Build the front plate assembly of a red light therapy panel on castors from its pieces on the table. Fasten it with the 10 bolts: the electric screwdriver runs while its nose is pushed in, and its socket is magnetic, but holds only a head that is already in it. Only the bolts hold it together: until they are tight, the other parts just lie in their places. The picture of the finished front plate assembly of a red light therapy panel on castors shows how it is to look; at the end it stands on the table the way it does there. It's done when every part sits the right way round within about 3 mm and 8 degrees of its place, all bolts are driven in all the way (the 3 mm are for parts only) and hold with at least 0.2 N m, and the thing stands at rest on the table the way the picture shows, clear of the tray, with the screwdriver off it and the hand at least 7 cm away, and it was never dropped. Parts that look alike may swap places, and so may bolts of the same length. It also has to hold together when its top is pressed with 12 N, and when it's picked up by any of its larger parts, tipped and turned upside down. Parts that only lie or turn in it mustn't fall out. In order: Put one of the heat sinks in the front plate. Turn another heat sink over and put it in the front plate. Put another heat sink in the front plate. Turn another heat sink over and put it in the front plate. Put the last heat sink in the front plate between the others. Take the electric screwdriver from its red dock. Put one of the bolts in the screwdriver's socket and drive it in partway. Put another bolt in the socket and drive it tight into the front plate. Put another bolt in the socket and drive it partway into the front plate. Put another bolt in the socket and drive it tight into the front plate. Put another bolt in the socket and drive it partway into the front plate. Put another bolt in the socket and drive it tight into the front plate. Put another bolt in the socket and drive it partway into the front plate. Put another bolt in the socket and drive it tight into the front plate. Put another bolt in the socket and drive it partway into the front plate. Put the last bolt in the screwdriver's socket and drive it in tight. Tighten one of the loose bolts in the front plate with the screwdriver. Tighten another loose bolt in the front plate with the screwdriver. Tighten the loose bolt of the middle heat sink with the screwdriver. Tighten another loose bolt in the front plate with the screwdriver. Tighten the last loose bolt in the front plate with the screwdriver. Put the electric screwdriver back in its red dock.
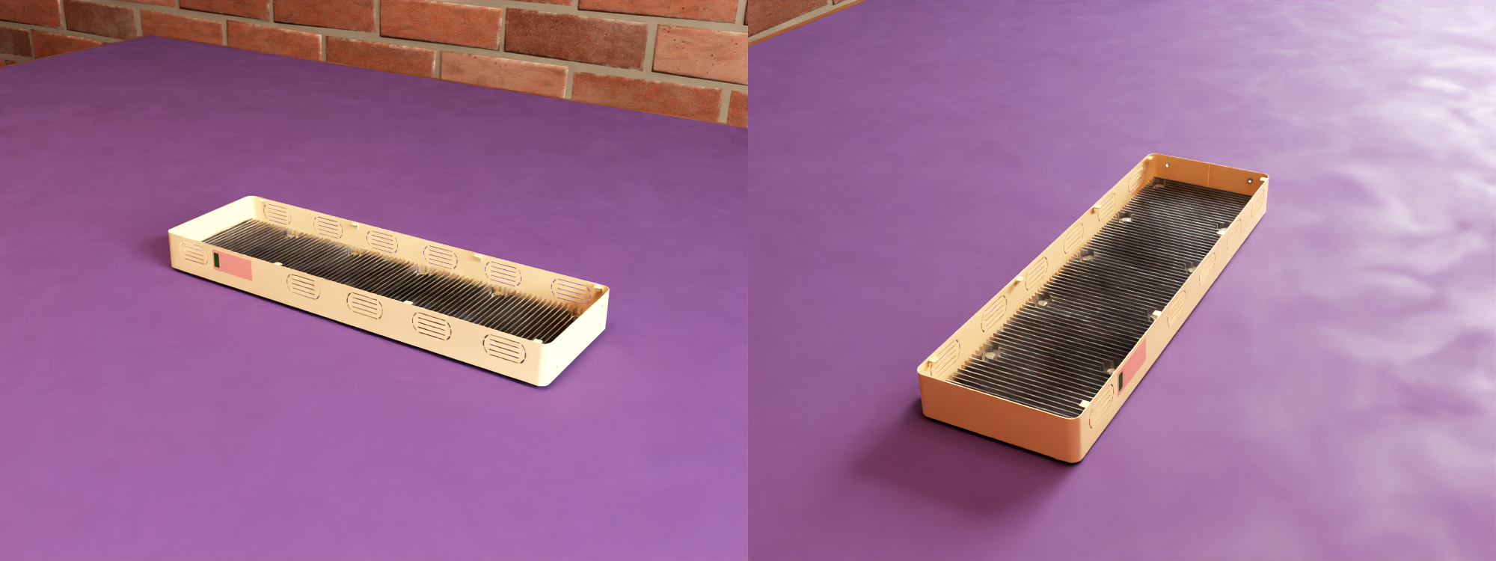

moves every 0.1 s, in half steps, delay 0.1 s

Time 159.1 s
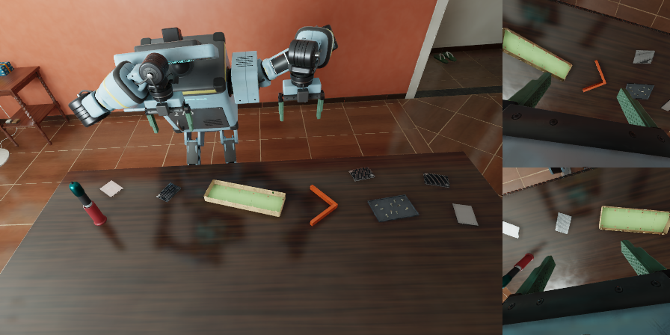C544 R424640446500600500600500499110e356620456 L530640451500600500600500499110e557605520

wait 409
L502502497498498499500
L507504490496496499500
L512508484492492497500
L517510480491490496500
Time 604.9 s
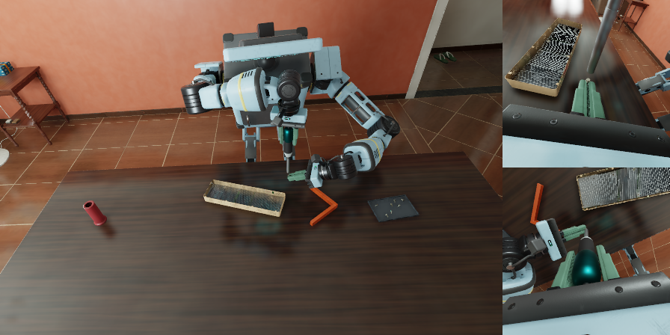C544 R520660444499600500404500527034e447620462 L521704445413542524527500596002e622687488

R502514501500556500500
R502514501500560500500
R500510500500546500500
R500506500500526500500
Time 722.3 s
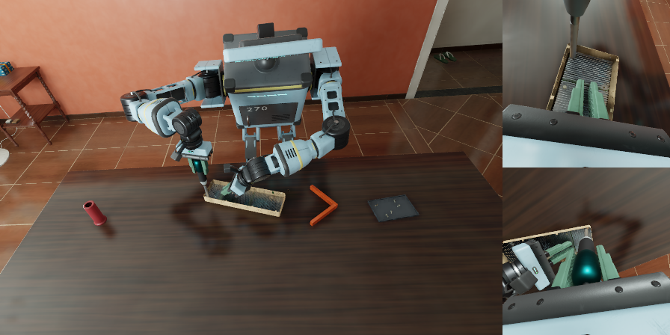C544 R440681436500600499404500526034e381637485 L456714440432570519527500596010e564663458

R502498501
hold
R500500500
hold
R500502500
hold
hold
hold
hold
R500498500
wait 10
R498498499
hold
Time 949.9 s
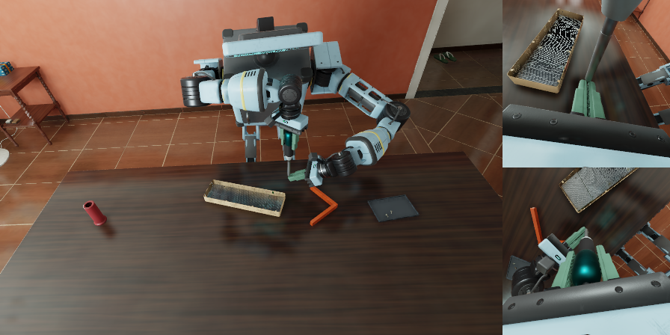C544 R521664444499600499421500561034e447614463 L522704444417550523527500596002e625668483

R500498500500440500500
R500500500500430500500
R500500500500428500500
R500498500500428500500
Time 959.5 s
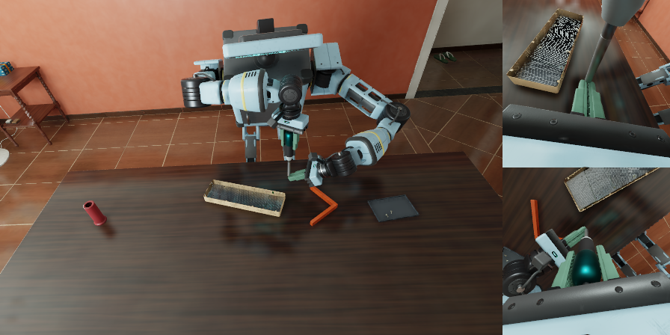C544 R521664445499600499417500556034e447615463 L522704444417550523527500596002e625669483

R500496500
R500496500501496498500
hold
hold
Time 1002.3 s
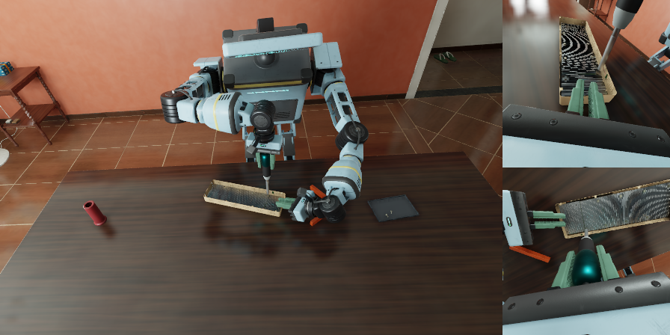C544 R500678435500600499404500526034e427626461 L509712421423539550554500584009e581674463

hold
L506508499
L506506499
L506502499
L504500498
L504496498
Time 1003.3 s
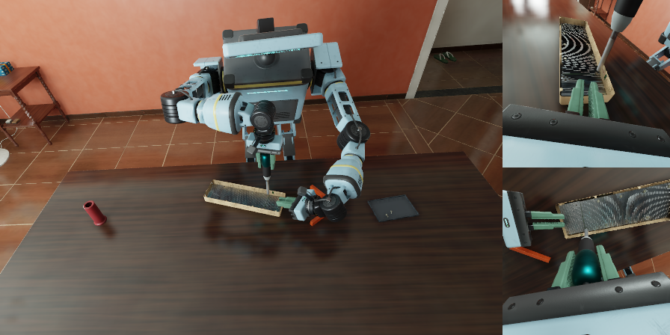C544 R500678435500600499404500526034e427626461 L510710421423541549554500584010e583673463

hold
hold
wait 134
R500496500 L500494500
R500492500 L502488501
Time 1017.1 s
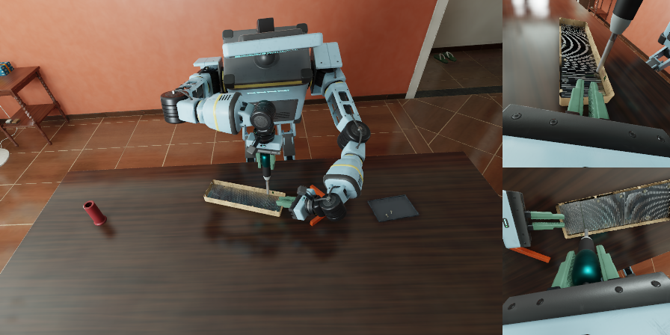C544 R500678435500600499404500526034e427626461 L510710421423541550554500584010e583673463

R500486500 L507482500497500498500
R500484500 L516478499493502495500
R500480500 L536478494484502491500
R499478502 L556484490476504485500
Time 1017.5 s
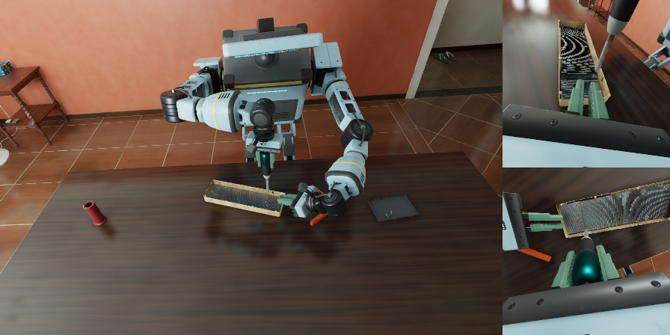C544 R500676435500600499404500526034e427625461 L511706421424543549555501584010e586671463

R503476502 L579494485468504480500
R508474503 L595506484460506477503
R513472506 L606510482457508474503
R517472510 L609510481458510473496
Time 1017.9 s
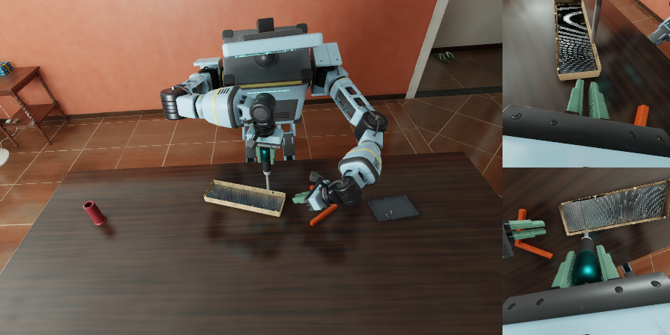C544 R501671435500600499404500526034e428623461 L528705418433564538558513580013e600664465

R522474511 L610508480459510471500e565458526
R525474513 L610506480460512469500
R527472514 L610508480461512465500
R527472514 L607508480463512466500
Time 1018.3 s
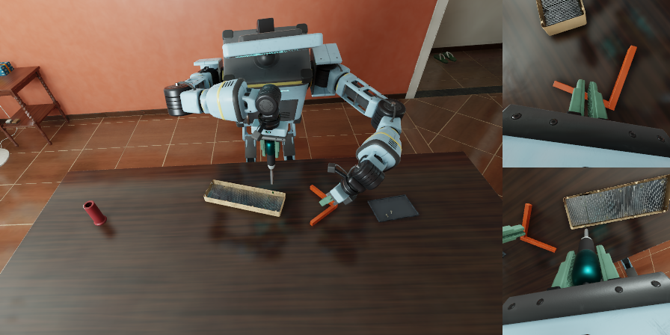C544 R505666437500600499404500526034e433620462 L552707413452586519568523569007e614656471

R525472513 L607506480465514466500
R525472513 L610506480467516464500
R527472514 L609504481468516462500
R527472514 L608504483469514461500
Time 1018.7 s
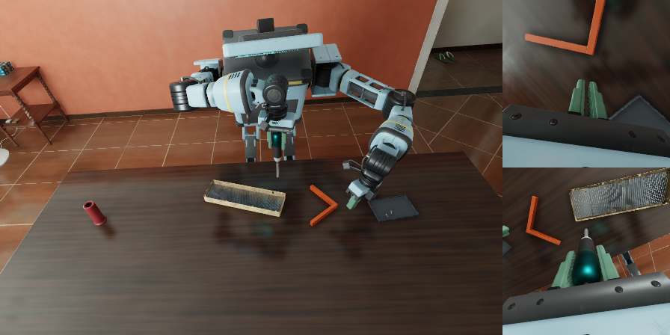C544 R511660440500600499404500526034e438616462 L576709409477597497581521555007e625651479

R527472514 L605506483472514460500e535484534
R528472512e527482507 L596506485474514464500
R525474510 L578508487479510471500
R521476512 L557512489485506480500
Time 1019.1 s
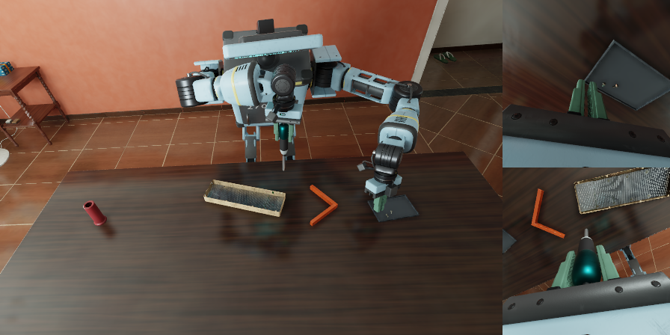C544 R517654443500600499404500526034e444613463 L599710405504597476591507542007e632648486

R513486509 L533520494494504488500
R511486505 L512512496496502495500
L503506500
hold
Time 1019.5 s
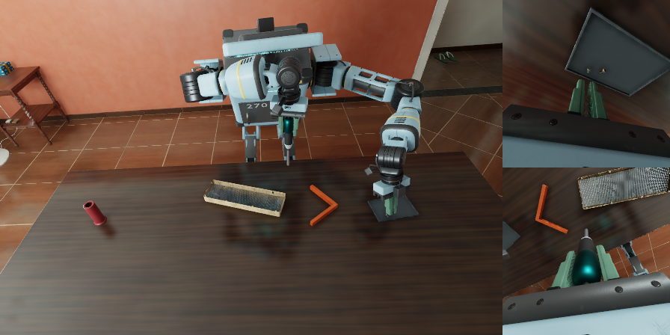C544 R521650445500600499404500526034e448611465 L607713403513594469592500538007e634649489

R500498500
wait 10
L500506500
L500514500500498500500
L500520500500496500500
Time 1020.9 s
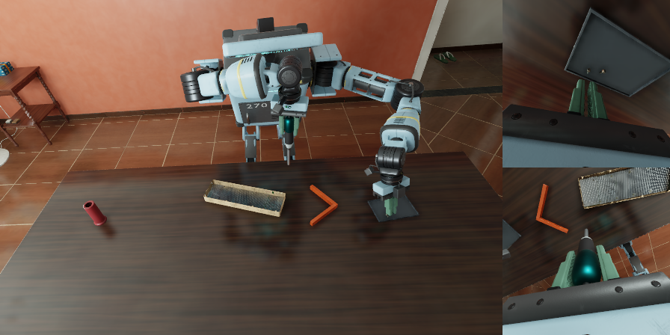C544 R521650445500600499404500526034e448611465 L607714403513594469592500538007e634649489

L500520500
L500516500
L500512500
L500512500
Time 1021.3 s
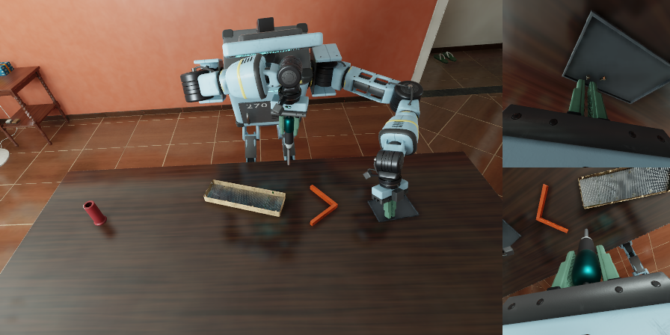C544 R521650445500600499404500526034e448611465 L607718403513594469592500540007e634650488

L500510500
L500506500
hold
hold
hold
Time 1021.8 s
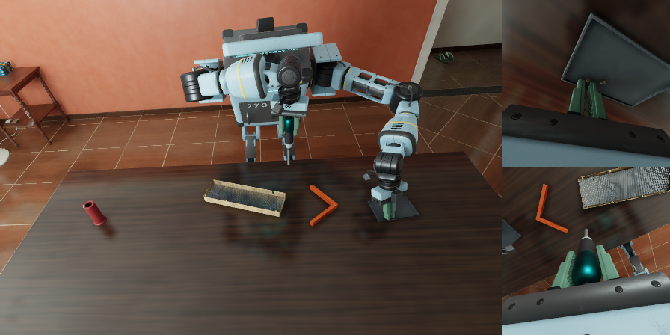C544 R521650445500600499404500526034e448611465 L607719403513594469592500540007e633651488

hold
hold
hold
hold
hold
hold
hold
hold
hold
L498502499
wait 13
L500502500500500500493
hold
hold
hold
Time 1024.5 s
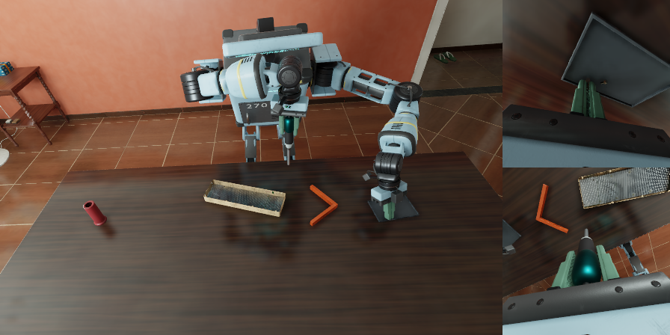C544 R521650445500600499404500526034e448611465 L607719403513594469592500540002e633651488

hold
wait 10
L500500500
R500500500 L500496500
L497488500
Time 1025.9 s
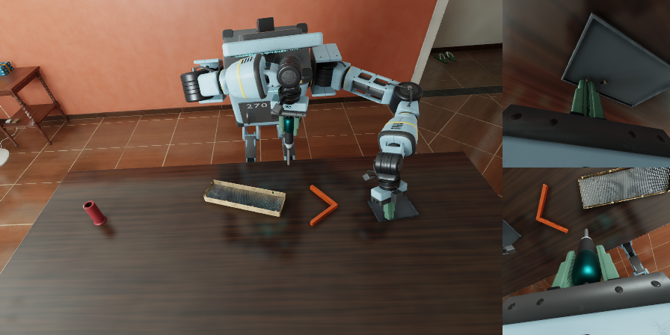C544 R521650445500600499404500526034e448611465 L607719403513594469592500540002e633651488

R500502500 L488478506503496507500
R500504500 L474474516505492513500
R500504500 L452476527509488521500
R500504500 L429478535514482532500
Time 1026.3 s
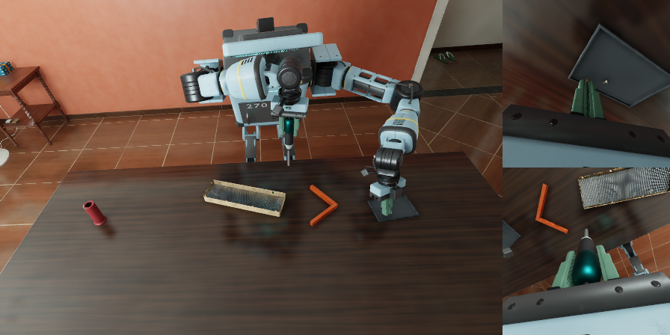C544 R521651445500600499404500526034e448611464 L603715406508596472590505544002e634650489

R498504499 L408486543518476540500
R498506499 L397492549522474545500
R500504500 L394492550525474545500
R500504500 L395490548526474546500
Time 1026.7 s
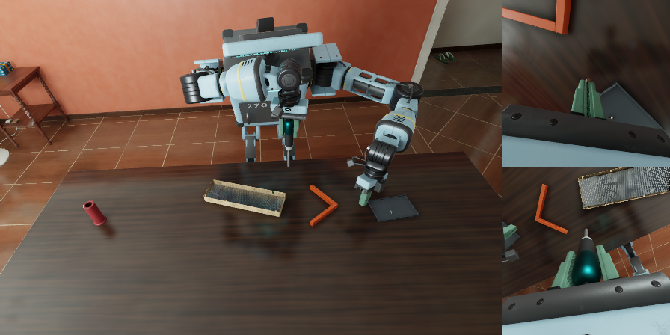C544 R521653445500600499404500526034e447612464 L583712415482597485576523561002e634651489

R499504502 L395490551530474544500
R499504502 L398490550532474542500e493514493
R502504501 L397488549536476540500
R502504501 L398486548538478539500
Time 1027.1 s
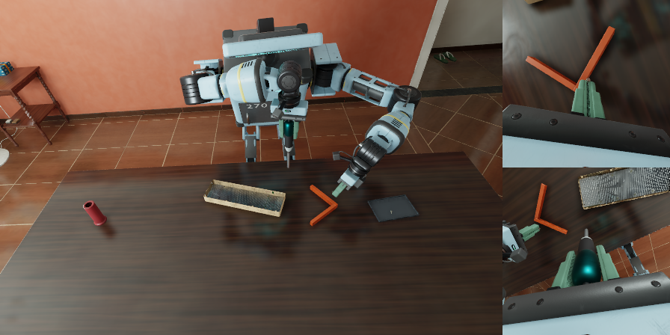C544 R521654445500600499404500526034e447613464 L560709426454589500553527580002e633654487

R500504500 L399486549539478538500
R500504500 L402486548541480536500
R500504500 L404486545539484532500e480526486
R500504500 L413486539533486526500
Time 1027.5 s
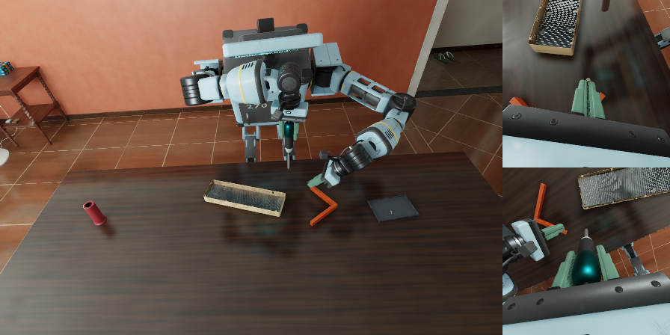C544 R521655445500600499404500526034e447613464 L538706437431570516534512593002e629660485

R500504500 L430490534523490519500
R499504502 L445494525515494513500
L465498515
L479500505
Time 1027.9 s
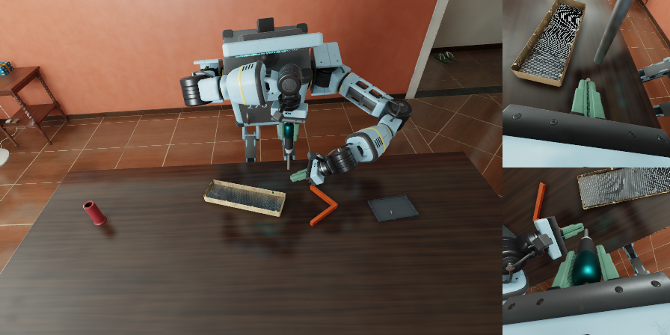C544 R521656445500600499404500526034e447614463 L523704444421558522527500596002e625665482

L490500503500500500500
hold
hold
hold
hold
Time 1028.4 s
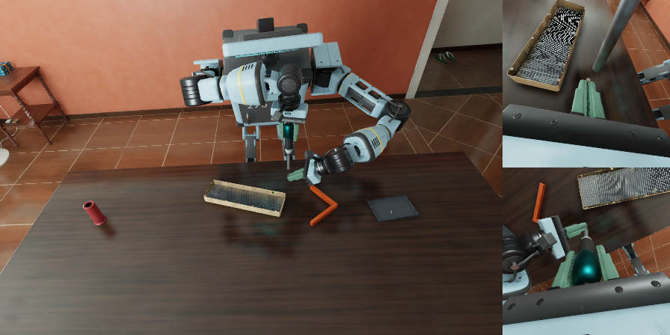C544 R521656445500600499404500526034e447614463 L522704444421558522527500596002e624665481

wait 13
R500504497501506498500
R499514494501520498500
R497522493500534500500
R500524497499540502500
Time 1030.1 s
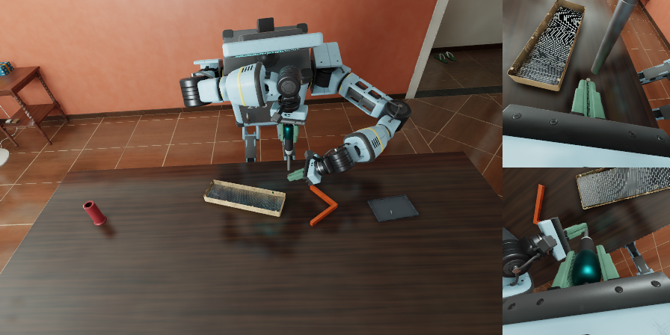C544 R521658445500600500406501533034e446614463 L522704444421558522527500596002e624665481

R500520500500538500500
R500514500500538500500 L500500500
R500510500500532500500
R499504502500516500500
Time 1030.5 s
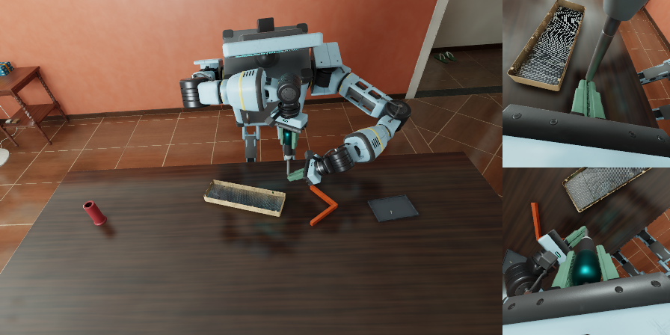C544 R521663444500600500420500559034e446615463 L522704444421558522527500596002e624665481

R499502502500498500500
R500502500500480500500
R500502500500462500500
R500500500500444500500
